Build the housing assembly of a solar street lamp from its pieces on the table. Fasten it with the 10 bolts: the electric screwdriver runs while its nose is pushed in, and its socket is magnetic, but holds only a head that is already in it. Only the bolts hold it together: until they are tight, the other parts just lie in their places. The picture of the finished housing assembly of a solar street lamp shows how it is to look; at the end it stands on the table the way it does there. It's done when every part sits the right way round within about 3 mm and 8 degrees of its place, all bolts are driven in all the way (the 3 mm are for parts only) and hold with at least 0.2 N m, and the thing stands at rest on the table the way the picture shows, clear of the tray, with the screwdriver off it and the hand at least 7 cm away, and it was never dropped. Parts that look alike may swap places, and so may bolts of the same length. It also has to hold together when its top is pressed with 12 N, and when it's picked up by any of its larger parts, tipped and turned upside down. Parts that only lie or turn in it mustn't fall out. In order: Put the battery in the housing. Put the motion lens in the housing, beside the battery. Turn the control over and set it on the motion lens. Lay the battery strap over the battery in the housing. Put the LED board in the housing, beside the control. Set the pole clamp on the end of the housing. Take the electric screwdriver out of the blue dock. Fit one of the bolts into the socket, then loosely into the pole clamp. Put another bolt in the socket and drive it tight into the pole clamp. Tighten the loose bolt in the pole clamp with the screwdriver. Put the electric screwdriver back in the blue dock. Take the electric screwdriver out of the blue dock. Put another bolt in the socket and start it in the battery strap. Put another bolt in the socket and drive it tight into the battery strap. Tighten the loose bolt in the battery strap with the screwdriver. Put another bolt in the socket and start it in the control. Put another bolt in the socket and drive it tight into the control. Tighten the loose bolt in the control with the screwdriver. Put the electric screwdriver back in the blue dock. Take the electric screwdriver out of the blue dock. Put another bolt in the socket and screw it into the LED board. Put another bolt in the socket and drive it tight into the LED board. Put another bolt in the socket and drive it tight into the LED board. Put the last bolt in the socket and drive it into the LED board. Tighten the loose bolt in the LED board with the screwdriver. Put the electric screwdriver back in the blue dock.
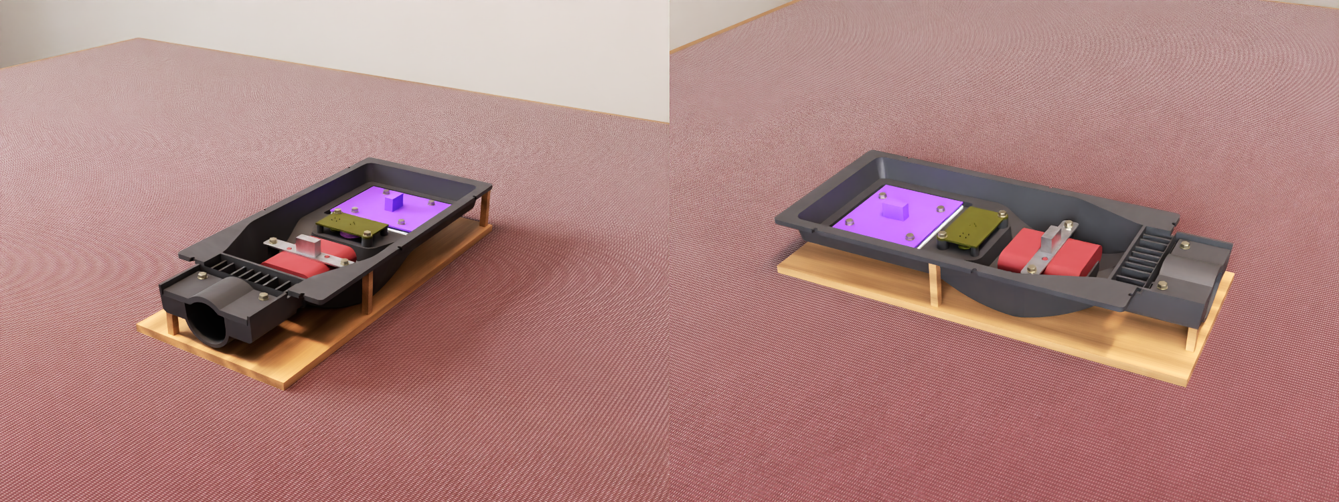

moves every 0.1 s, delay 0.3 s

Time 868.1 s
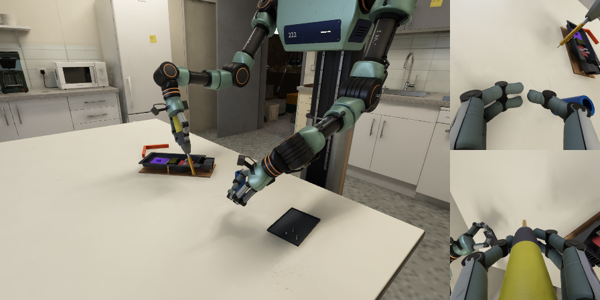C520 R461566456520592467457538582028t500476645i512521646m488521646e510514526 L503592415438570536521470593005t500512630i512490631m488489631e600523440

R467498546514510508500 L516504496488515497500
R467499546513511508500 L516504495488515497500
R469498545512510508500 L515503495488515497500
R475499540510509507500 L517504494488515497500
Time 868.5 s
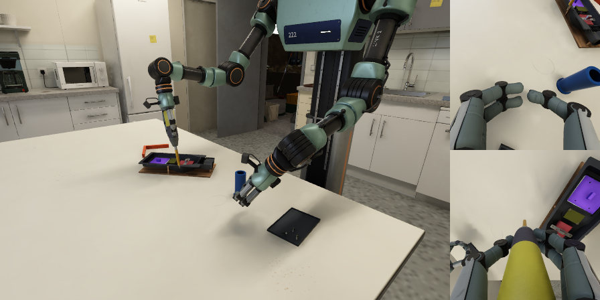C520 R447566476509598485467518593028t500476646i512521646m488521646e506513533 L510595414447578534539487591005t500512630i512490631m488489631e602524441

R484505527507506505500 L517503494489515497500
R492509514504503504500 L518502493489516496500
R497510505502501502500 L519502493489516496500
R500507500 L519502492489516496500
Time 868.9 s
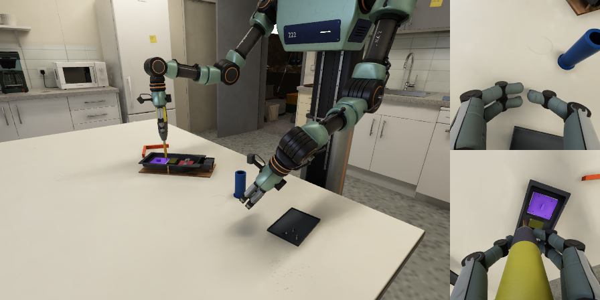C520 R435566493499600499478500598028t500475646i512520646m488521646e501512540 L516598412456584531555499583005t500512630i512490631m488489631e603524441

R501502499 L519501492490516495500
L518500491490515495500
L519500491490515495500
L520499491490516494500
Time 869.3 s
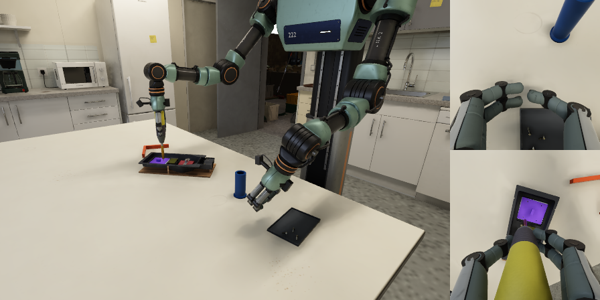C520 R431571499495600505483494598028t500475646i512520646m488521646e501512540 L525600408468591524575509566005t500512630i512490631m488489631e604525442

L520498490491516494500
L520499490491516493500
L520498489491516493500
Rt500524491 L520496489492516493500
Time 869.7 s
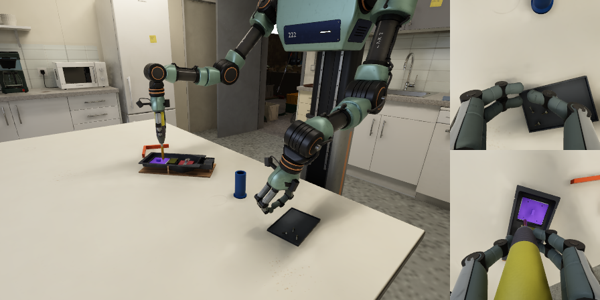C520 R431572499495600505483494598028t500475646i512520646m488521646e501512540 L533601403479596517588511546005t500512630i512490631m488489631e606525442

L521495488493516492500
L520498489493515492500
L516505492495512494500
L511512496496508496500
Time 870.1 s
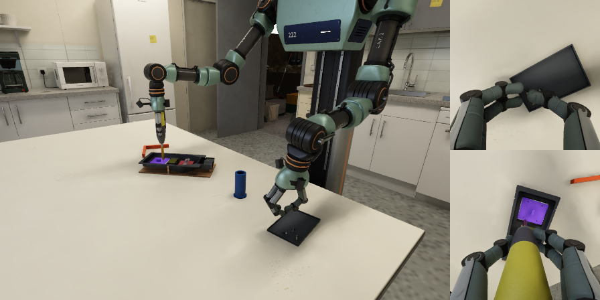C520 R431572499495600505483494598028t500475646i512520646m488521646e501512540 L541600398491599508597507523005t500512630i512490631m488489631e607526443

L506515498
L502512500
L500506500
hold
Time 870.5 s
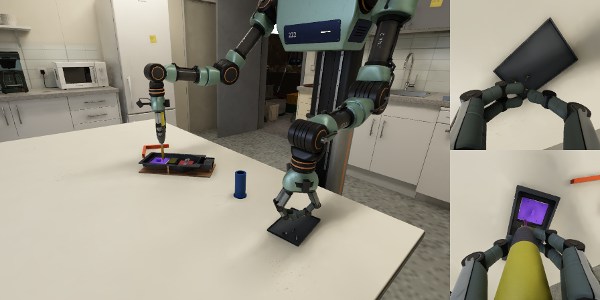C520 R431572499495600505483494598028t500475646i512520646m488521646e501512540 L548602394500600502600500507005t500512630i512490631m488489631e608526443

hold
hold
hold
hold
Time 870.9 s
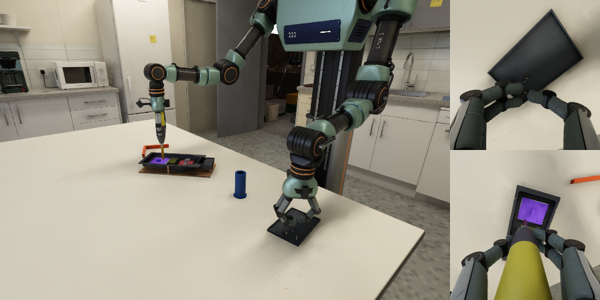C520 R431572499495600505483494598028t500475646i512520646m488521646e501512540 L548606394501600500600499505005t500512630i512490631m488489631e607526443

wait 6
R501498500
R499499498i500480492
R498500497
R498500497
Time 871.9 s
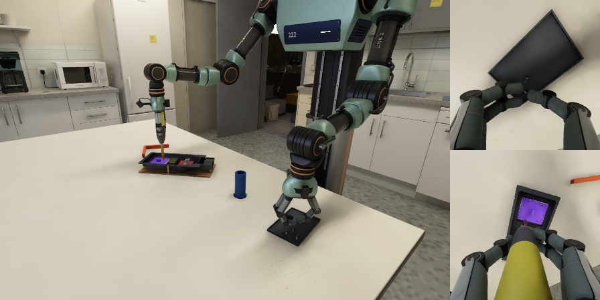C520 R431572499495600505483494598028t500475646i512520646m488521646e501512540 L548606394501600500600499505005t500512630i512490631m488489631e607526443

R499500498
R500500499
R501500500m500483493
R501500500
